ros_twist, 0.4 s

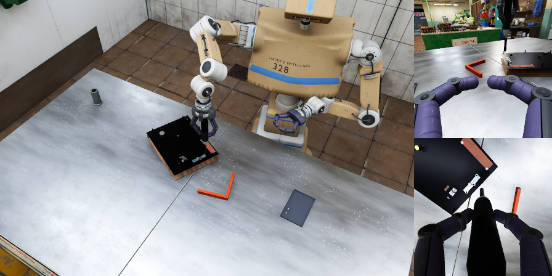R 492 -311 225, 2 3 -100, 4 100 3, 22, tips 0 -19 145, 0 19 146. L 317 -29 150, 76 -65 -3, -65 -76 0, 10, tips 0 14 130, 0 -13 131. Base. Camera 1404 -58 1270, -64 -17 -75, -25 97 0

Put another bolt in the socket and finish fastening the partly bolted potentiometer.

right_twist: {linear: {x: 0.042, y: -0.102, z: -0.041}, angular: {x: -0.01, y: -0.01, z: -0.26}}
right_gripper: {position: 0.007}
right_thumb: {thumb_x: 0.000, thumb_y: 0.000, thumb_z: 0.000}
right_index: {index_x: 0.000, index_y: 0.000, index_z: 0.000}
left_twist: {linear: {x: 0.000, y: -0.001, z: 0.000}, angular: {x: 0.00, y: 0.00, z: 0.00}}
left_gripper: {position: 0.011}
left_thumb: {thumb_x: 0.000, thumb_y: 0.000, thumb_z: 0.000}
left_index: {index_x: 0.000, index_y: 0.000, index_z: 0.000}
cmd_vel: {linear: {x: 0.000, y: 0.000}, angular: {z: 0.000}}
